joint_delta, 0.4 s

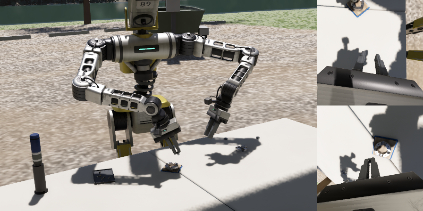R joints 67 23 -90 83 -101 55 75, 471 7 835, 7 42 -91, -28 -86 -42, 7. L joints 69 61 -95 107 -86 51 -51, 389 184 849, 1 -46 -89, -100 0 -1, 28. Torso joints 443. Base. Camera 1839 -477 1435, -92 28 -27, 30 95 -3

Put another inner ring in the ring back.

R549432441461454670736493 L506624463628352573575500 B500500500
